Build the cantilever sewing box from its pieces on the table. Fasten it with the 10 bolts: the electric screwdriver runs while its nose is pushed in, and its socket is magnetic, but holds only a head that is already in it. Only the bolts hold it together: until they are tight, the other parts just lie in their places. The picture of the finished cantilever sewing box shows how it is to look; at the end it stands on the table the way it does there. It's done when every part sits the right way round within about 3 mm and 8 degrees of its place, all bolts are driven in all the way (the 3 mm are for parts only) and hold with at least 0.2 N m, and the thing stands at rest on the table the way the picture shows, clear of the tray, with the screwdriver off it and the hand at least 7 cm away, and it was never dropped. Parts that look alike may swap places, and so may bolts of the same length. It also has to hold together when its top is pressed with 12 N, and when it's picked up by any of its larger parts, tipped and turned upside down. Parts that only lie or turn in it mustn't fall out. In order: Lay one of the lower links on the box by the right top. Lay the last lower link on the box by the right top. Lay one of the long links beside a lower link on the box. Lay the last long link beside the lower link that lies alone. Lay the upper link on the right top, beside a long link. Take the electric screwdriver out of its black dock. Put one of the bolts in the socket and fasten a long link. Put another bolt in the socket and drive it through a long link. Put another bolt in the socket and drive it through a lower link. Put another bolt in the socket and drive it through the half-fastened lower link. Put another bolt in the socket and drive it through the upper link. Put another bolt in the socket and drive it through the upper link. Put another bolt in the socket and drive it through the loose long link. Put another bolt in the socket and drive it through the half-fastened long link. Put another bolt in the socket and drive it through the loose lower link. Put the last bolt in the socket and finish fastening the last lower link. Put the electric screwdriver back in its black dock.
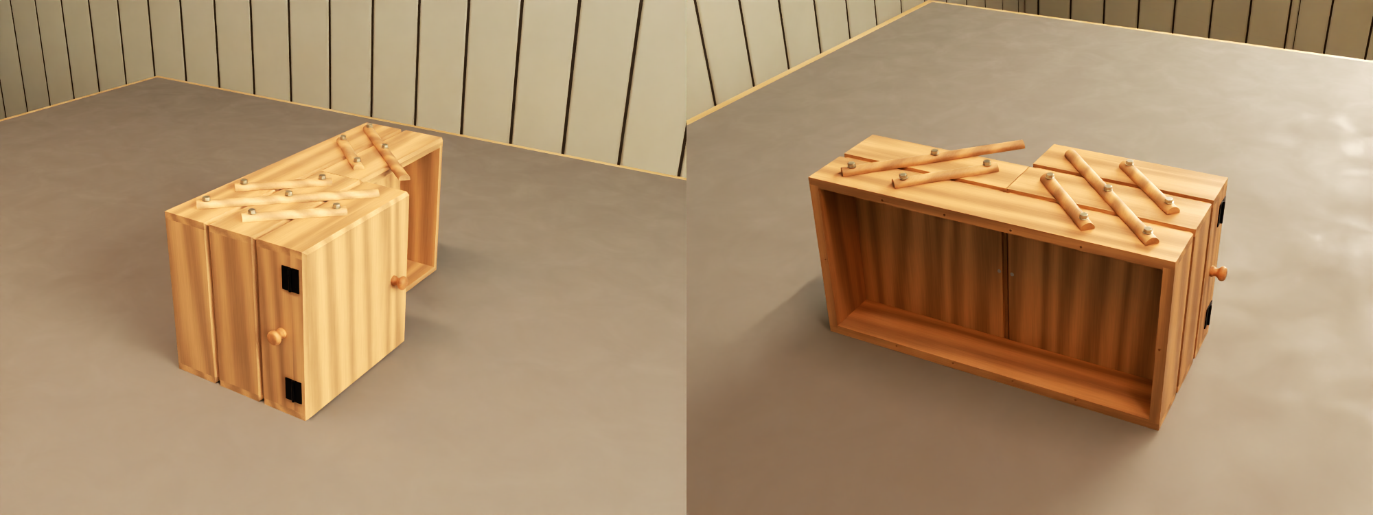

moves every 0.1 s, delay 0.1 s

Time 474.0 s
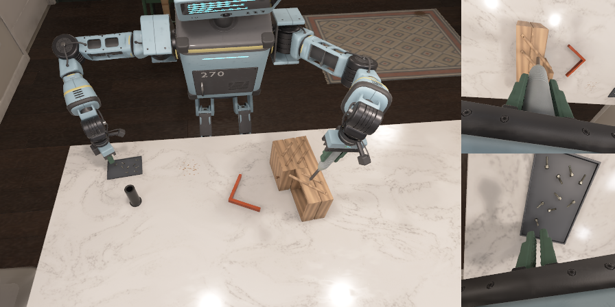C553 R367777452500600499562499421008e342684514 L572706403482598510402483491033e601674468

hold
hold
hold
hold
hold
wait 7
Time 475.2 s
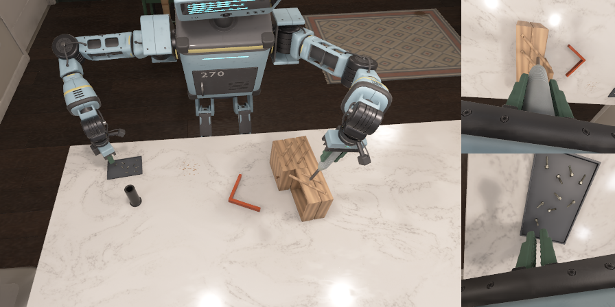C553 R367777452500600499562499421008e342684514 L572706403482598510402483491033e601674468

hold
hold
hold
hold
hold
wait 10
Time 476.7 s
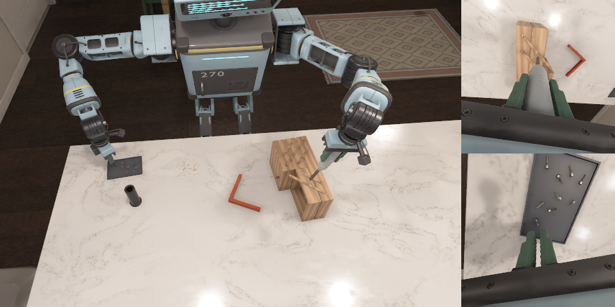C553 R367777452500600499562499421008e342684514 L572706403482598510402483491033e601674468

hold
hold
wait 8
R500501500 L500500500
R500504500 L500501499
R500508501500499500500 L499503498
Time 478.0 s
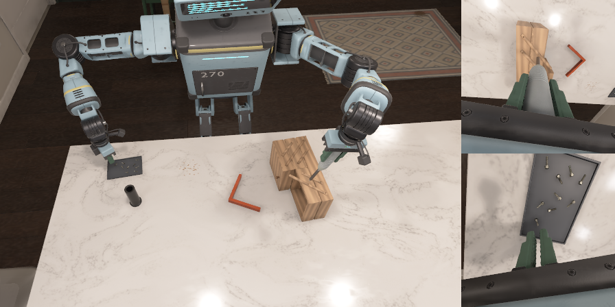C553 R367777452500600499562499421008e342684514 L572706402482598510402483491033e601674468

R500511500 L498504498
R500513500500499500500 L499505498
R501514500 L500504499
R500512501500499500500 L500503499
R500510501 L500502499
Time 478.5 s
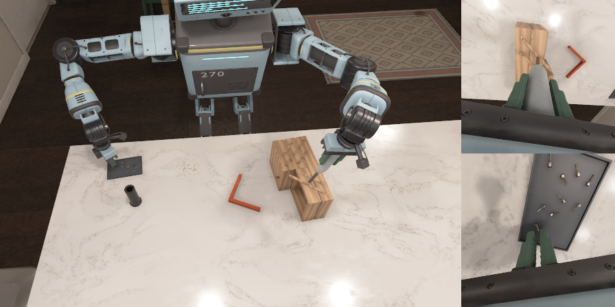C553 R367783452500600500563500422008e342686512 L571709402482598510402483491033e601675468

R500507501 L500502500
R500504500
L501500500
R500501500500500500492 L501500500
L498500502499500498500
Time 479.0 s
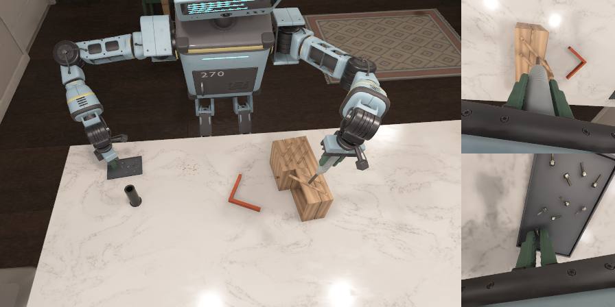C553 R367786452500600499563499422008e342688511 L571710401482598510402483491033e601675468

L495499504497500495500
L493499505496500494500
L493499505496500494500
L492499505497500494500
L491498505497500494500
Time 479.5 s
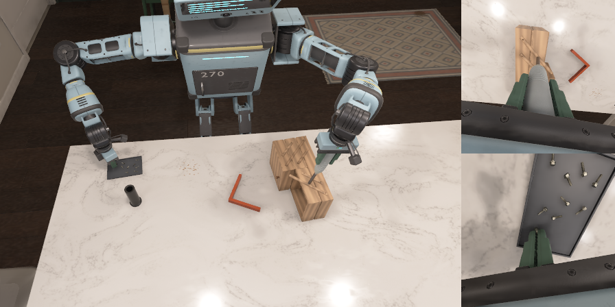C553 R367786452500600500563500422002e342688511 L569710403489599505401490492033e603675470

L491498505497500494500
L492498505497500495500
L494499504498500496500
L497499502
hold
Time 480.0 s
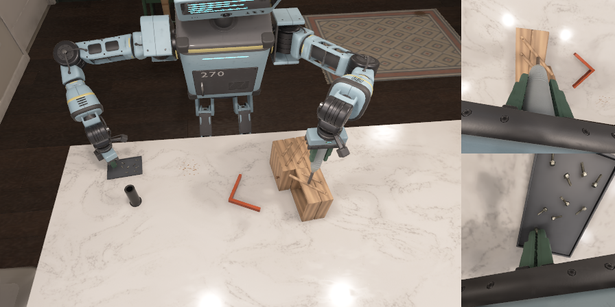C553 R367786452500600500563500422002e342688511 L565710406499600499400499492033e603674470

hold
hold
hold
hold
hold
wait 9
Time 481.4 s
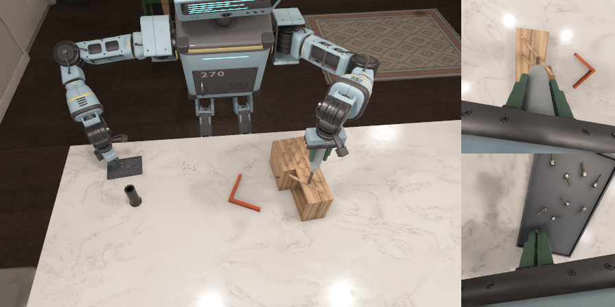C553 R367786452500600500563500422002e342688511 L564710406500600499400500492033e603674470

hold
hold
hold
hold
hold
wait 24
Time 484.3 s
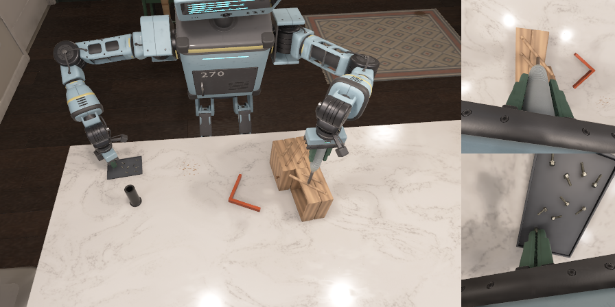C553 R367786452500600500563500422002e342688511 L564710406500600499400500492033e603674470

hold
hold
hold
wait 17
L500500500
L500501500
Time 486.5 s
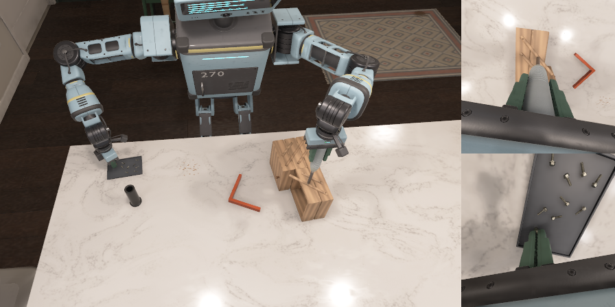C553 R367786452500600500563500422002e342688511 L564710406500600499400500492033e603674470

L500503500
L500505501
L500506501
L500505500
hold
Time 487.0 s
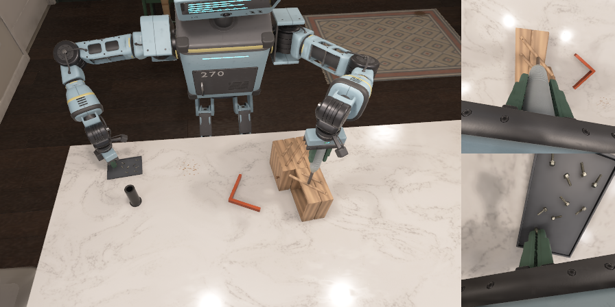C553 R367786452500600499563499422002e342688511 L564711406500600499400500492033e604675470

hold
L500505500
hold
hold
hold
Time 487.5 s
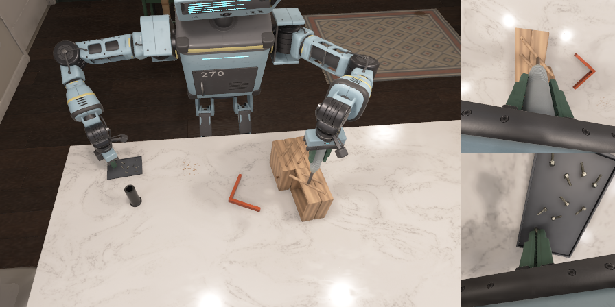C553 R367786452500600499563499422002e342688511 L564711406500600499400500492033e603675470

hold
hold
L500505501
hold
hold
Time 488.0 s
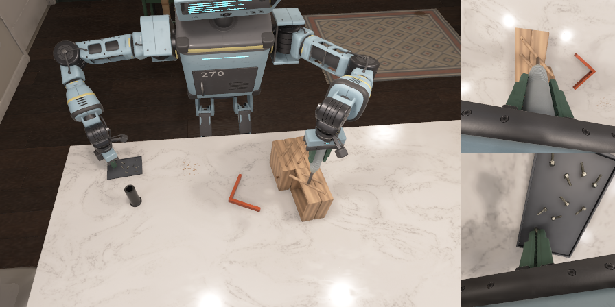C553 R367786452500600499563499422002e342688511 L564712406500600499400500492033e604675470

L500504500
hold
L500505500
hold
hold
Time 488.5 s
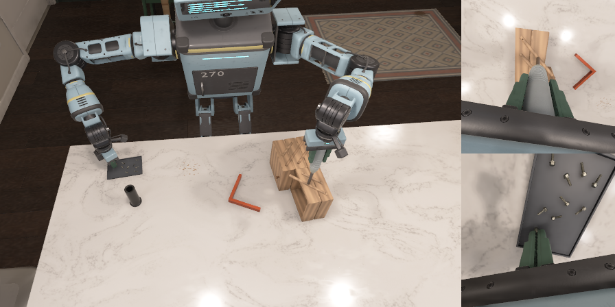C553 R367786452500600499563499422002e342688511 L564712406500600499400500492033e604675470

hold
hold
hold
L500505501
hold
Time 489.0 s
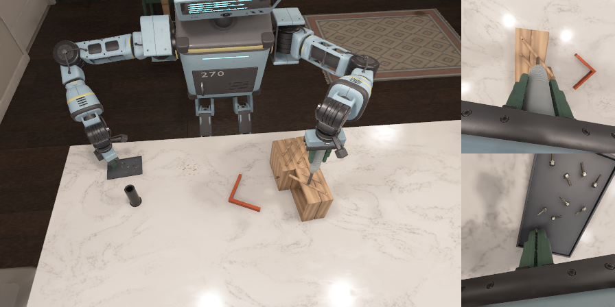C553 R367786452500600499563499422002e342688511 L564712406500600499400500492033e604675470

hold
hold
L500505500
hold
hold
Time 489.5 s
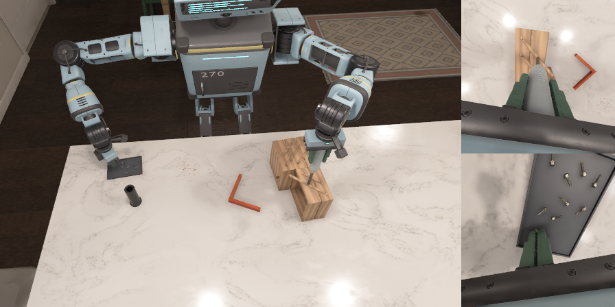C553 R367786452500600499563499422002e342688511 L564712406500600499400500492033e604675470

hold
hold
L500505500
hold
hold
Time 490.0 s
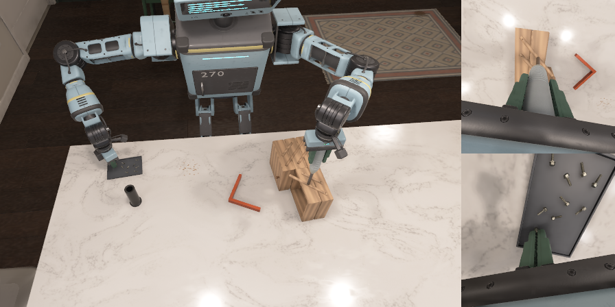C553 R367786452500600499563499422002e342688511 L564712406500600499400500492033e604675470

hold
L500505501
hold
hold
hold
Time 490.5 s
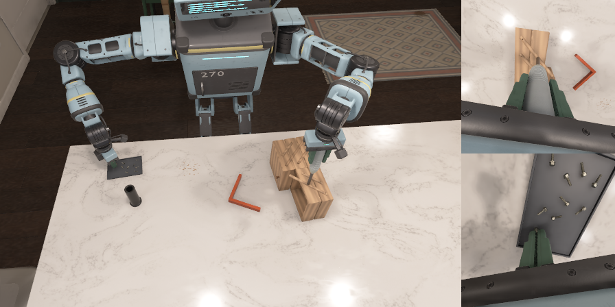C553 R367786452500600499563499422002e342688511 L564713406500600499400500491033e604675470

hold
hold
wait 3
Le496533493
hold
hold
